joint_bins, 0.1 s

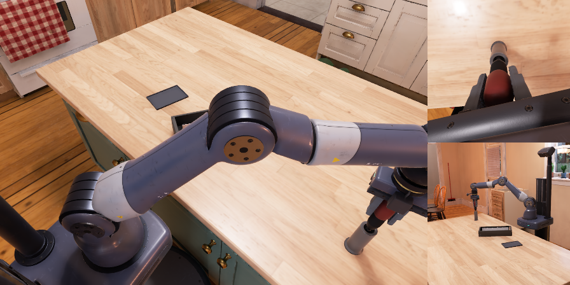R joints 58 57 37 0 86 -57, 391 -524 174, -1 0 -100, 0 -100 0, 34. Torso joints 430. Base. Camera -71 -369 748, 58 35 -74, 53 -85 0

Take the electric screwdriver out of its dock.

128 127 121 128 136 128 0 128 128 128 128
